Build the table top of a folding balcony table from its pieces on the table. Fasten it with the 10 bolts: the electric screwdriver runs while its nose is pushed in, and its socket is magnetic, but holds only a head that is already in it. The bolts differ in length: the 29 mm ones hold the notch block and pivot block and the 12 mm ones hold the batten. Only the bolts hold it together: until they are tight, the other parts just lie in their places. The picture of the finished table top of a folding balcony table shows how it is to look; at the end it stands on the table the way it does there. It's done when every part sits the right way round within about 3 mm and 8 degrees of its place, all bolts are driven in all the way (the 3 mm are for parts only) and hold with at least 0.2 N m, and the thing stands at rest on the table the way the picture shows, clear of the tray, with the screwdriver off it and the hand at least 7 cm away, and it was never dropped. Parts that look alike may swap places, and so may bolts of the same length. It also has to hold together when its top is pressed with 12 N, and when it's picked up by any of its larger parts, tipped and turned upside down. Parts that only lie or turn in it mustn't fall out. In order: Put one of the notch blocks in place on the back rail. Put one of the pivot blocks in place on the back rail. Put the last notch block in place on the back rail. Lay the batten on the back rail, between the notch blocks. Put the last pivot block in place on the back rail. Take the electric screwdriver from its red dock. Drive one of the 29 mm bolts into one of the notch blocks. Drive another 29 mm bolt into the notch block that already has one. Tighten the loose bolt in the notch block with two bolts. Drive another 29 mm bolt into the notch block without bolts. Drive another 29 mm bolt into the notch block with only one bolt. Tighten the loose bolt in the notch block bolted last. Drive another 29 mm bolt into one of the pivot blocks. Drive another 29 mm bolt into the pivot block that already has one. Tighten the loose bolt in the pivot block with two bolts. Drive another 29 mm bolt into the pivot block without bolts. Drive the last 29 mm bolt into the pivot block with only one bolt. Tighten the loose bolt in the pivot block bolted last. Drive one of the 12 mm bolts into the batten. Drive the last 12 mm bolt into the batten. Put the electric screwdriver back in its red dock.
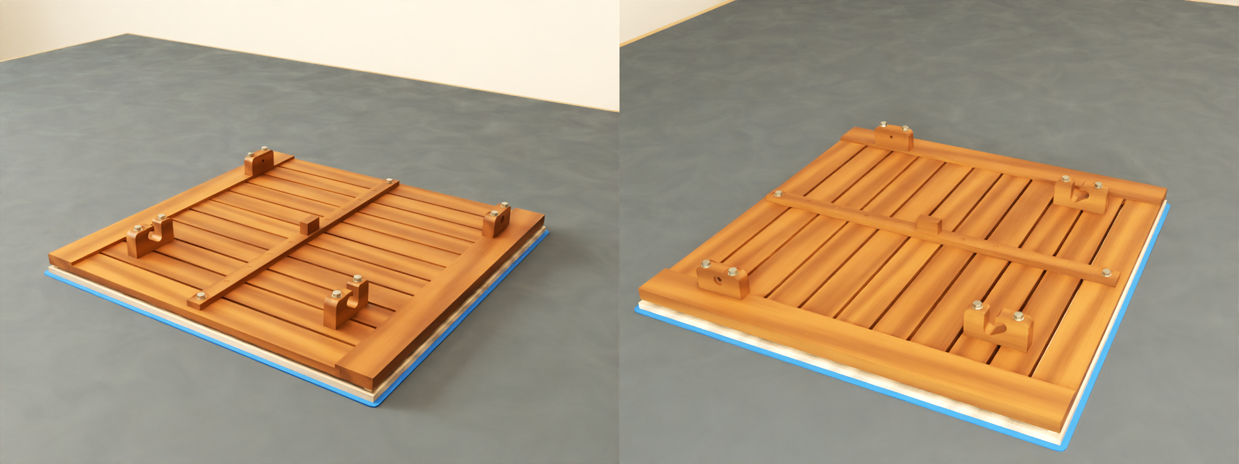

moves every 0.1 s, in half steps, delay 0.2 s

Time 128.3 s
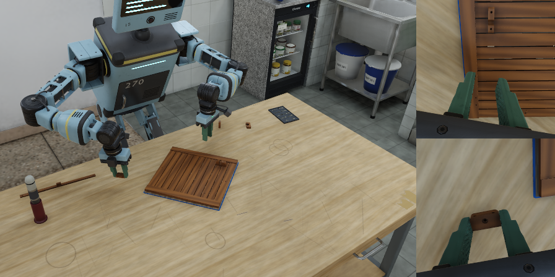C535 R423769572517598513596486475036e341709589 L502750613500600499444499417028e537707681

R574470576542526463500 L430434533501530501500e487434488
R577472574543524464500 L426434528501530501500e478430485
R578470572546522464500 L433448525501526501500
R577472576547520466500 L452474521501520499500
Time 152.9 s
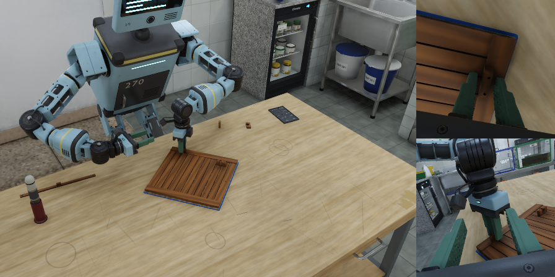C535 R446745603583499556556500417052e331734602 L478780626500600500530500595022e534716679

L531456523500496500540
L549460537500496500539
L565472549500492500500
L573484558500490500500
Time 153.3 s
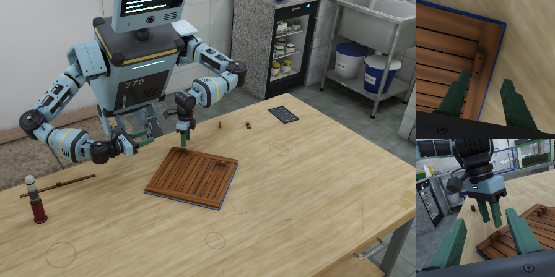C535 R446745603583499556556500417052e331734602 L485771631500600500528500596056e540711685

L576494564500488500500
L576498567501488499500
L578502567503488500500
L580502565501488501500e537490598
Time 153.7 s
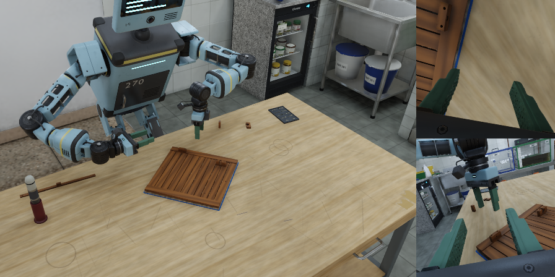C535 R446745603583499556556500417052e331734602 L501768644501600499520501598066e552709703

L584500564500488500500
L586498563500488500500
L584498561501488499500
L583498560501488499500
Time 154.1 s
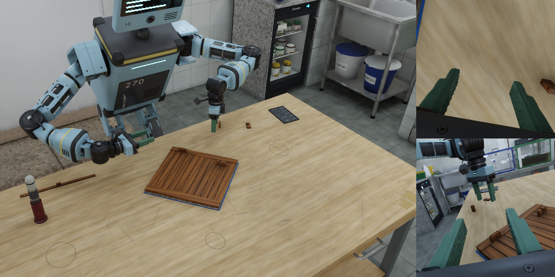C535 R446745603583499556556500417052e331734602 L519768659500600499511501599066e558707725

L580500563500486500500
L580502565500486500500
L583500565500488500500
L583498563501488499500
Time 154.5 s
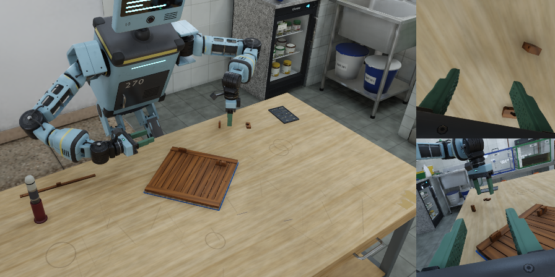C535 R446745603583499556556500417052e331734602 L537768672500600499501501600066e559706746

L579498558501488499500
L572504554500490500500
L558514544500492500500
L541526531500494500500
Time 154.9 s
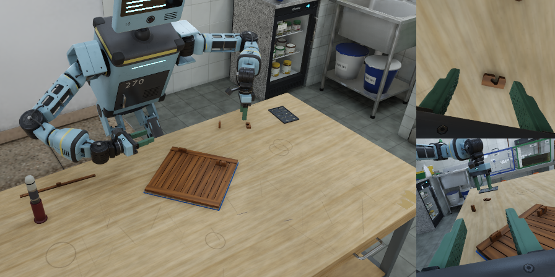C535 R446745603583499556556500417052e331734602 L554768685500600500492500600066e556704762

L523534517
L508536506
L500530500
L500518500
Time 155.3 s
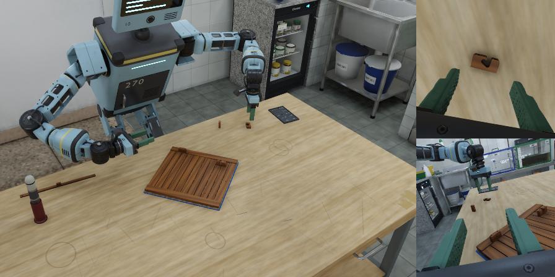C535 R446745603583499556556500417052e331734602 L559775690500600500490500599066e555705765

L500508500
hold
hold
hold
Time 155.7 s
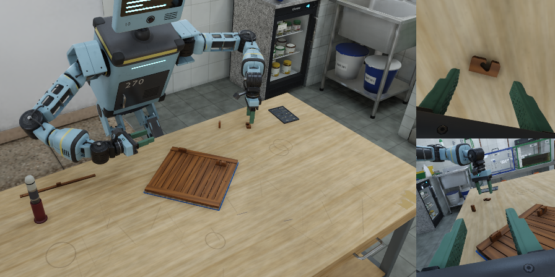C535 R446745603583499556556500417052e331734602 L559777690500600500490500599066e555705765

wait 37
L500502500
L500506500e502494496
L497512500500502500500
L496520498500504500500
L496532498501506499500
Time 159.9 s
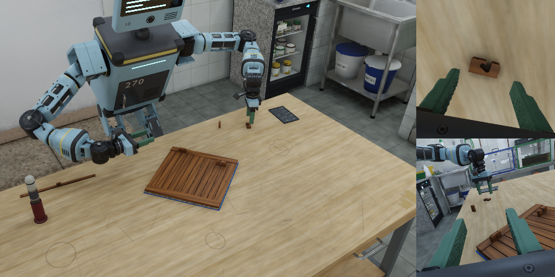C535 R446745603583499556556500417052e331734602 L559779689500600500491500600066e555705764

L496532498
L496528498500502500500
L499520499
L500512500
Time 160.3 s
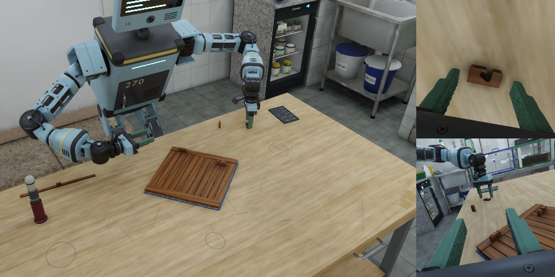C535 R446745603583499556556500417052e331734602 L558785689501600500493500600066e555707762

L500506500
hold
hold
L500500500500500500460
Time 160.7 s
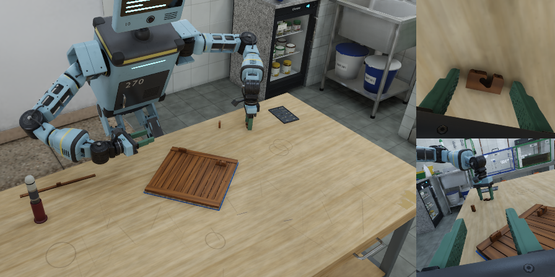C535 R446745603583499556556500417052e331734602 L558787689500600500493500600066e556707762

L500500500500500500460
L500500500500500500460
L500500500500500500460
L500500500500500500490
L500500500500500500490
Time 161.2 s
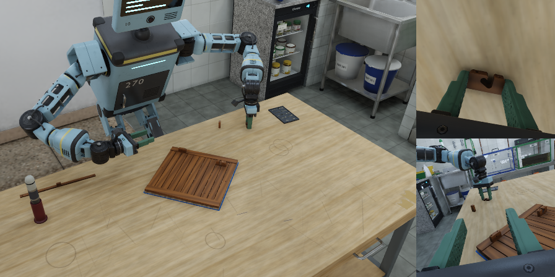C535 R446745603583499556556500417052e331734602 L558787689501600500493500600043e556707762

L500500500500500500490
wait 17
R501500501500500503476 L500496500
R505498503502500509500 L497484497
R512494505503502519500 L495468494
R522490513506504537500 L487448488499500501500
R530486519510506550500 L477434480495498507500
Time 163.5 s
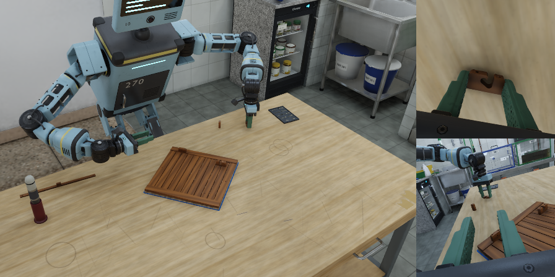C535 R448745604583504556556506417028e331732601 L558783688501600500493500600043e555706762

R531484520510508556500 L459440469492494515500
R530486521508512557500 L443450457487490522500
R530488521510514556500 L432464445483488529500
R530486521508516554500 L428472441478488536500e505498485
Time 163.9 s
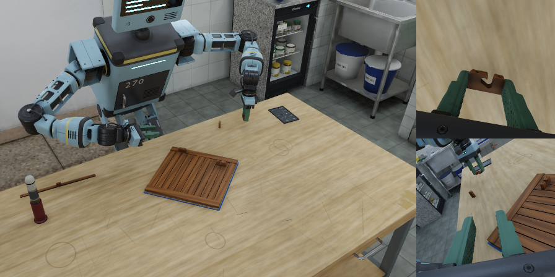C535 R454741609578533553544531416028e336720594 L549771682491599494489505599043e556705762

R529486520507520556500 L424476436478486541500
R527486521506524554500 L417474432479484543500
R529484520504528555500e572428473 L413472430478486544500
R530482521503534557500 L408476430478486547500
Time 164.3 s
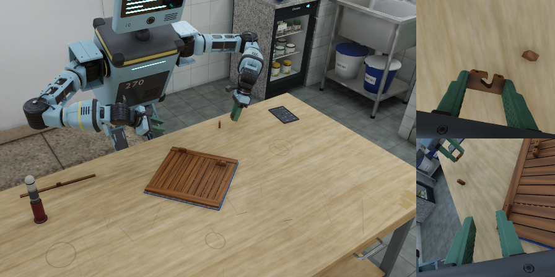C535 R461739613566560545515548414028e347709587 L533765668465591477476515596043e557705757

R533478522500538557500 L409476428477484550500
R531480520497540556500 L411476427480486553500
R532476517496540555500 L412472426480488553500
R530476519493544552500 L411472427480488553500
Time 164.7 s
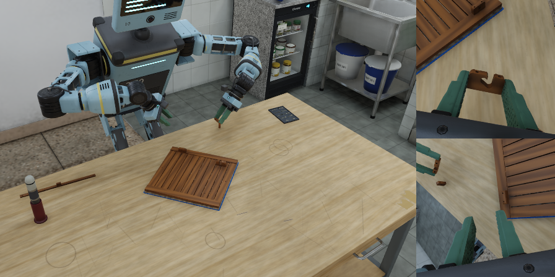C535 R468735618545584530472545415028e368692583 L513759653440568459460518590043e558710750

R526476520487546549500e610416530 L411470427481488554500
R526474520483546547500 L412466429483490553500e489564446
R526476520484542542500 L413464430483494553500
R522488515484534530500 L419466433483494550500
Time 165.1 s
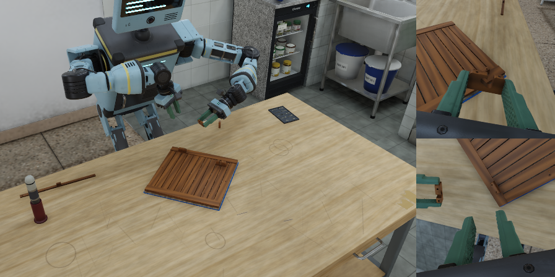C535 R475729622514599509429516431028e392675589 L492751635421530447447510584043e557722740

R515514511487526522500 L429480445488496543500
R508528506492514512500 L450484459491496532500
R504536504497506505500 L469490474495498521500
R500532500 L487494488
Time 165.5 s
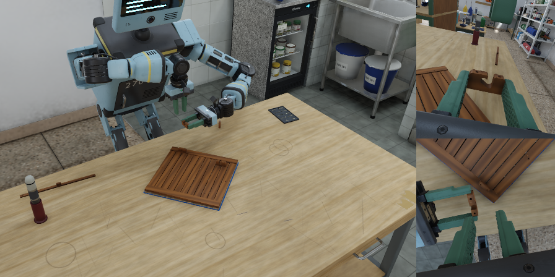C535 R477731624501600500418501443028e405669596 L479746625418504444444501583043e550738729

R500518500
R500508500
hold
hold
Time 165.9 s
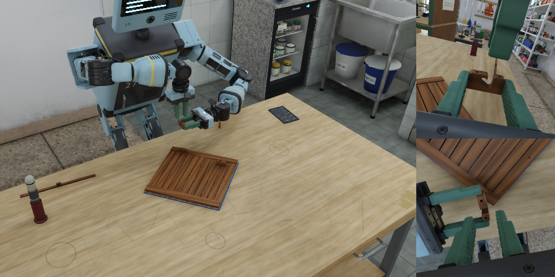C535 R478736624500600500418500443028e407671595 L478745624418500443443500582043e548741728

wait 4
B504500500
B515500500
B530500500
B543500499
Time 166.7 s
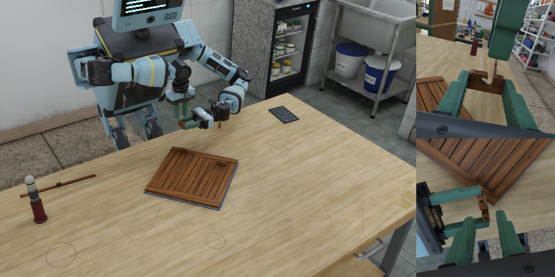C535 R478735624500600499418500443028e408671593 L478745623418500443443500582043e550741726

B547500499
B541500500
B526500500
hold
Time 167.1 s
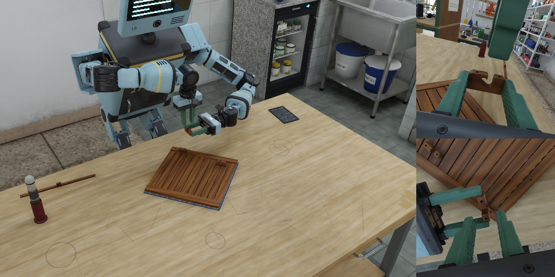C535 R489736608500600500417500444028e418671578 L489746607418500443443500582043e560741710

hold
hold
hold
hold
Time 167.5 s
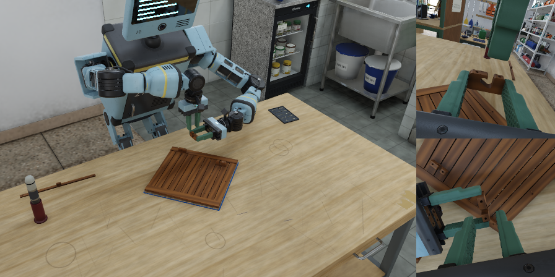C535 R490735605500600500417500443028e419671576 L490745605417500444444500583043e561741708

hold
hold
hold
hold
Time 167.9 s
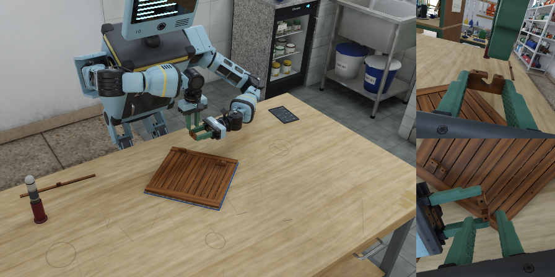C535 R490736605500600500417500443028e419671576 L490746605418500443443500582043e561741708

hold
hold
hold
hold
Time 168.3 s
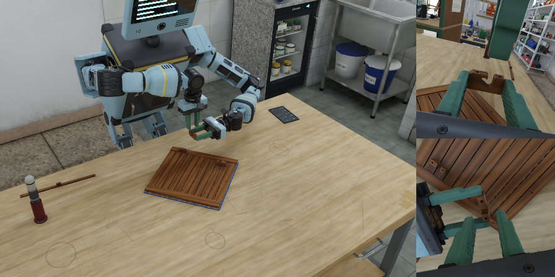C535 R490736605500600500417500443028e419671576 L490746605418500443443500582043e561741708

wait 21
R500502500
R503506500
R503514500
R504522499
R504530499
R501534499
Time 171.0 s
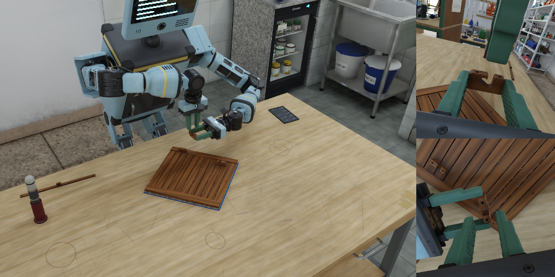C535 R491738605500600500417500444028e420673576 L490746605418500443443500582043e561741708

R500530500
R500524500
R500518500
R500512500
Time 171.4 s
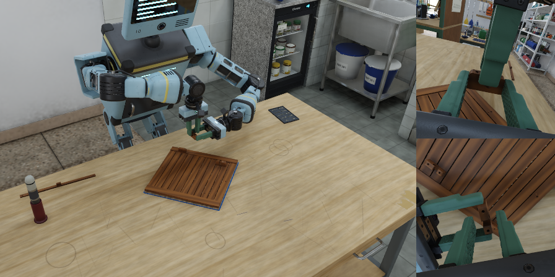C535 R491745605500600500417500443028e421676575 L490746605418500443443500582043e561741708

R500506500
hold
hold
R500500500500500500472
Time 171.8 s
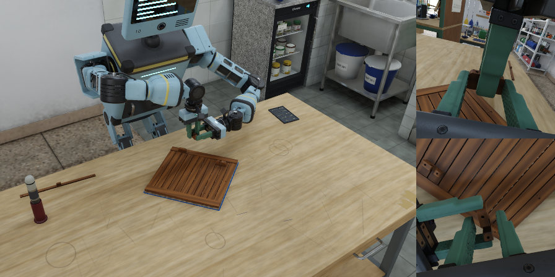C535 R491747605500600500417500444028e421677575 L490746605418500443443500582043e561741708

hold
hold
hold
hold
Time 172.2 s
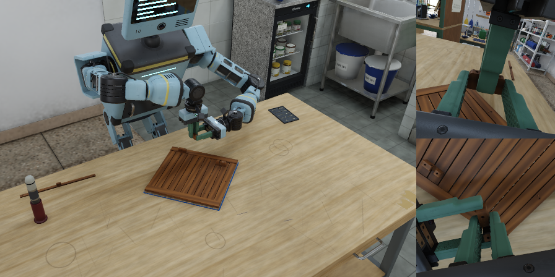C535 R491747605500600500417500444010e421677575 L490746605418500443443500582043e561741708

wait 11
L500500500500500500517
hold
hold
hold
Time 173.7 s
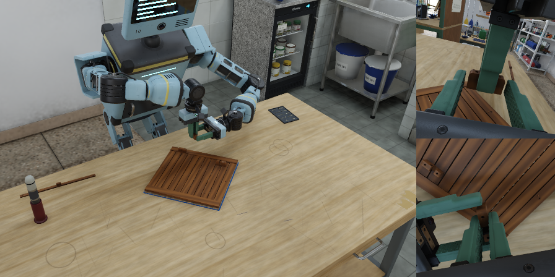C535 R491747605500600500417500444010e421677575 L490746605418500443443500582060e561741708

hold
L504500502
L510500505
R500494500 L519500512
R500488500 L527500519
R501480499 L527500519
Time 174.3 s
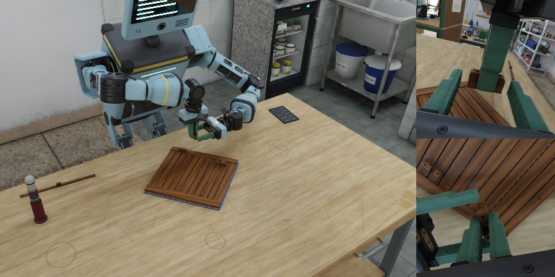C535 R491747605500600500417500444010e421677575 L492746605418500443443500582060e562740710

R503472495500498500500 L519500512
R507478481500494500500 L511500509
R512496465500486500500
R517516444500478500500
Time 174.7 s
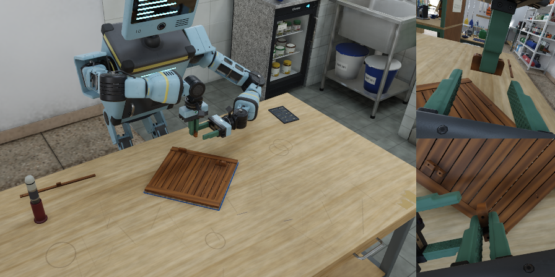C535 R492742604500600500418500442010e421675576 L497746609418500443443500582060e563740714

R521534425500470500500
R526546415500466500500
R530550417500466500500
R530552417499466499500
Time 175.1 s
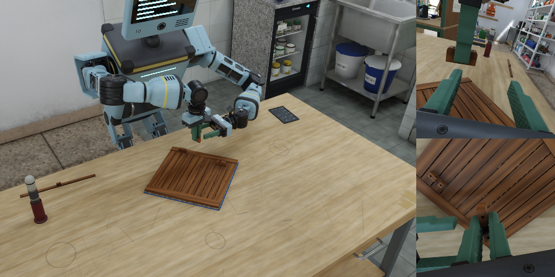C535 R496746591500600500430500428010e421682574 L497746609418500443443500582060e563740714

R526556412499466499500
R526560412499466499500
R529562415499466499500
R527560431499470499500
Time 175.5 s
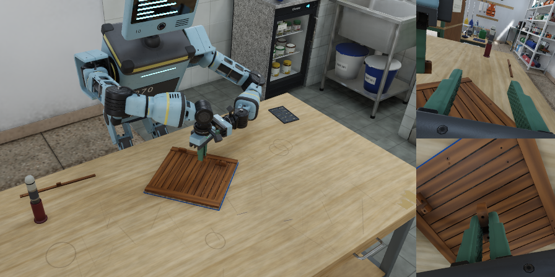C535 R503760570500600501453501412010e426693575 L497745609418500443443500582060e563740714

R520558450499478499500
R514554471499486499500 L500500500
R509548486
R506536495
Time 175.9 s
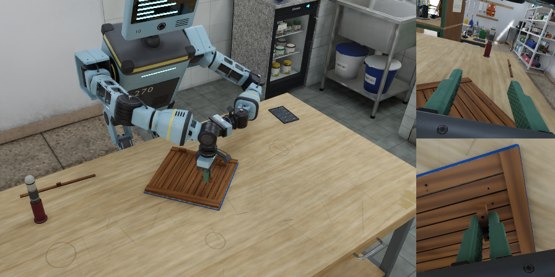C535 R507771559501600501468501405010e434703579 L497746609418500443443500582060e563740714

R504526499
R500514500
R500506500
hold
